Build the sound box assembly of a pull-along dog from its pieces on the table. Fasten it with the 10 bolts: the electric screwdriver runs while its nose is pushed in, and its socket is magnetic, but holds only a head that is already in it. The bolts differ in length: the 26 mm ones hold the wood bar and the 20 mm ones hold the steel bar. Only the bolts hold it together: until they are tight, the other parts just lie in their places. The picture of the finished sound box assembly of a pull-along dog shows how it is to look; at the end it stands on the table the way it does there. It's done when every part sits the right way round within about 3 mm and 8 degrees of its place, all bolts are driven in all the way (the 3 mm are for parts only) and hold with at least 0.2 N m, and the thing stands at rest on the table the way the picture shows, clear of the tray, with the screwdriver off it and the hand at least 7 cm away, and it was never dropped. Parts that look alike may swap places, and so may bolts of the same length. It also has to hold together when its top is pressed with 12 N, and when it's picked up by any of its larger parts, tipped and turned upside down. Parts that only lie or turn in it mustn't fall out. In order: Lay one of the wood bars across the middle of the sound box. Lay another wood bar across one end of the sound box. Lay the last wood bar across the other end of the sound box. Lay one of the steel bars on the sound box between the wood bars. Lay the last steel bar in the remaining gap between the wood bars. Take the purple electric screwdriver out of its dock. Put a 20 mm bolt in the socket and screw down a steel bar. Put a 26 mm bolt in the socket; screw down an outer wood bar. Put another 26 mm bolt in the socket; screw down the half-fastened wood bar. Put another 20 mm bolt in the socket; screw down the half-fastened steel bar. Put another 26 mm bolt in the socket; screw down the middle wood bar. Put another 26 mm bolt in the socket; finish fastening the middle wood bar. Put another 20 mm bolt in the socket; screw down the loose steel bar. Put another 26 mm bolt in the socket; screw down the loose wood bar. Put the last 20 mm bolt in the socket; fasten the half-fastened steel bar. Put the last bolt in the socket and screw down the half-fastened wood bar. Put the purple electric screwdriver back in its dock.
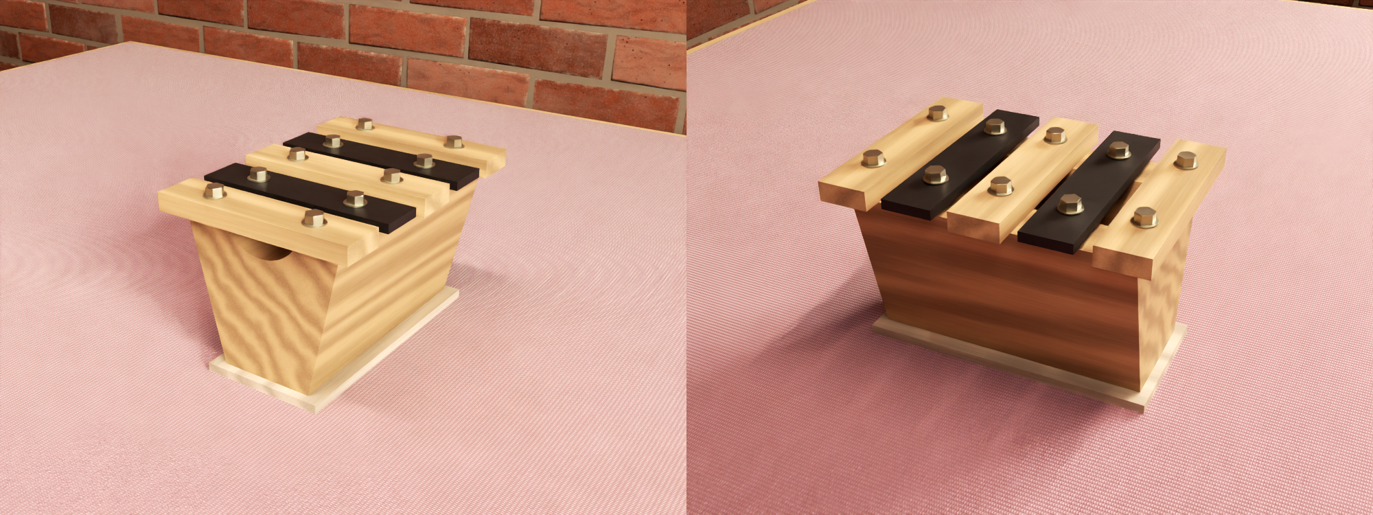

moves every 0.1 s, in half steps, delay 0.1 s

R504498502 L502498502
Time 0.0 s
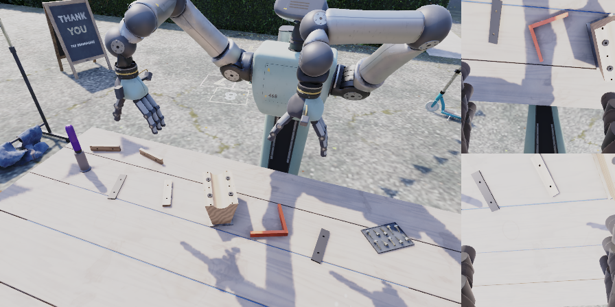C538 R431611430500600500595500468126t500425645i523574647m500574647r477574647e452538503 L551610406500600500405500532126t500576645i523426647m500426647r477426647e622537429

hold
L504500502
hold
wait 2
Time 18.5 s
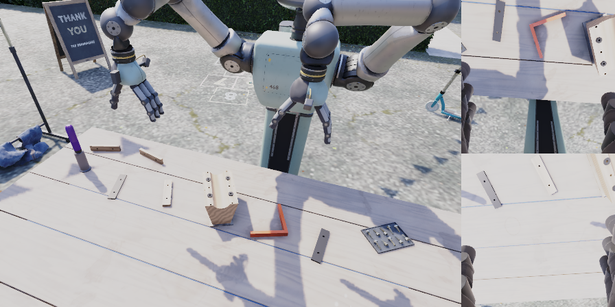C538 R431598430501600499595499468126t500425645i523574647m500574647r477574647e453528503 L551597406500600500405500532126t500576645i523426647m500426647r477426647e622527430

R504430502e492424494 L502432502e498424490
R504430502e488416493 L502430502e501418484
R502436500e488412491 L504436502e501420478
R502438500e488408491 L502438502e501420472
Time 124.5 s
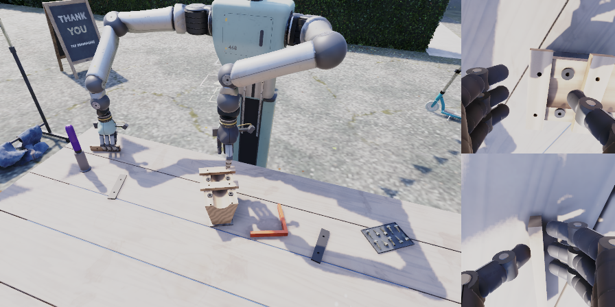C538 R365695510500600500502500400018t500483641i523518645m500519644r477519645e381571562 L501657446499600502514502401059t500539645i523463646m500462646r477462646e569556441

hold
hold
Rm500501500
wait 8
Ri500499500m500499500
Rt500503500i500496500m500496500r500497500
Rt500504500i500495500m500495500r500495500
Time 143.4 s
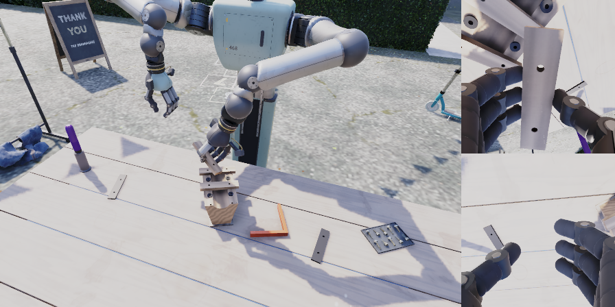C538 R440623473501600499595499467035t500473645i523525646m500525646r477525646e395532529 L486643426463592512432482429024t500521644i523479646m500479646r477479646e582554441

L528534457507446472500
L528532457505446474500
L528530459503446474500
L526528461501446474500
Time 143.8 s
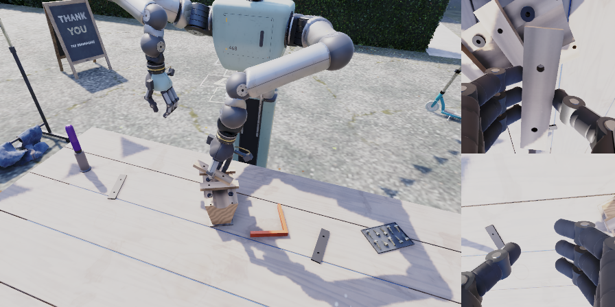C538 R440624473500600499595500467035t500473645i523525646m500525646r477525646e396531528 L492651416479598506465498406024t500521644i523479646m500479646r477479646e572557441

L524528463499448476500
L521532467497456482500
L517534475497466486500
L513530485496480490500
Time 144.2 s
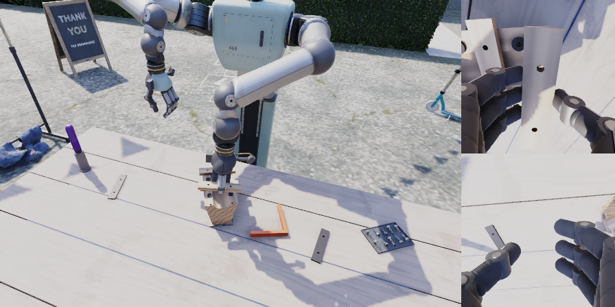C538 R440624473500600499595499467035t500473645i523525646m500525646r477525646e396531528 L497658407495600501503502400024t500521644i523479646m500479646r477479646e562561442

L506524494498492496500
L504516498498496500500t500472487
L502510500
L502504502500500500500
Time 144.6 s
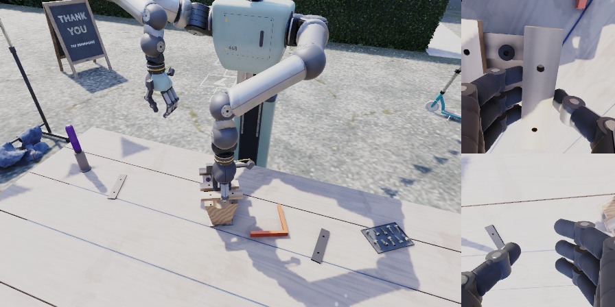C538 R440624473500600499595499468035t500473645i523525646m500525646r477525646e396531528 L498664405499600500513500401024t500521644i523479646m500479646r477479646e557565443

hold
hold
hold
hold
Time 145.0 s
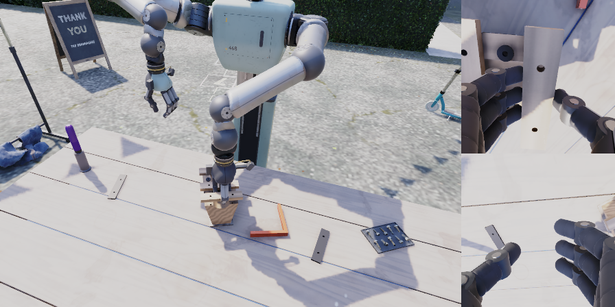C538 R440624473500600499595499467035t500473645i523525646m500525646r477525646e396531528 L498664405499600500513500401024t500521644i523479646m500479646r477479646e557565443

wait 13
L502504502
L502510500
L504516500r500518493e486506503
L504520500
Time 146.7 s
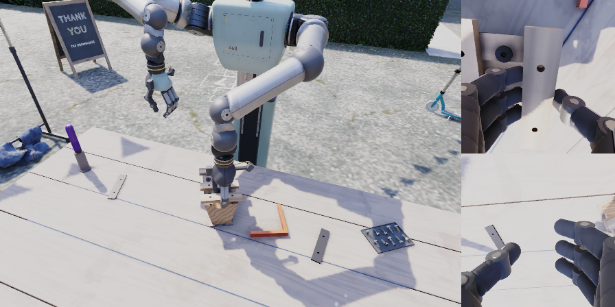C538 R440624473500600499595499468035t500473645i523525646m500525646r477525646e396531528 L498666404499600500513500401024t500521644i523479646m500479646r477479646e556566443

R502498502 L504518502
L504516504
L502506502
L502504502
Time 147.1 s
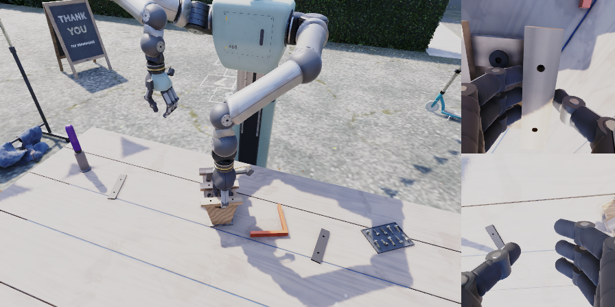C538 R440624473500600499595499467035t500473645i523525646m500525646r477525646e396531528 L498670404499600500513500401024t500521644i523479646m500479646r477479646e555568443

hold
L502498502
hold
hold
hold
Lm500518493
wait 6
